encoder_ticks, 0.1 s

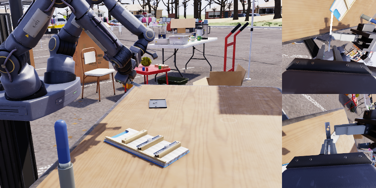R joints -11 49 3 100 51 42 -10, 445 78 956, -11 79 -60, 36 60 72, 7. L joints -28 49 -49 94 46 86 146, 420 116 983, -36 -60 -71, 11 -78 61, 26. Torso joints 553. Base. Camera 775 -1106 1231, -22 94 -27, 98 22 -4
1926,2607,2079,3185,2623,2524,1933,7,1729,2603,1489,3122,2568,3024,3712,26,553,0,0,2048

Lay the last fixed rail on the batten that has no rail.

1915,2600,2051,3174,2565,2529,1912,0,1730,2582,1490,3112,2533,3013,3640,26,553,0,0,2048
